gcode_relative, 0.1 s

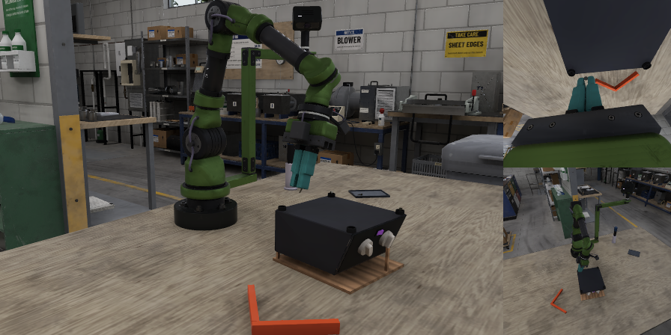R 352 -83 175, -2 -30 -95, 100 -6 0, 6. Camera 821 -805 378, -62 76 -20, 77 64 0

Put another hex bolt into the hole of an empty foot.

G91 G1 X-3.4 Y-3.3 Z-0.6 A4.0 B-0.4 C-0.5 S4.0
